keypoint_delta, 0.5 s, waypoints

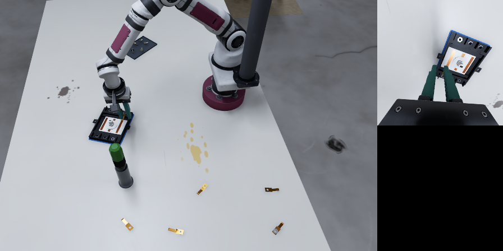R -225 843 711, 4 100 9, -100 5 -2, 17. Camera 1661, 0 78 62, 100 -1 0

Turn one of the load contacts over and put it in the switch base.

R548495454513495511523501460
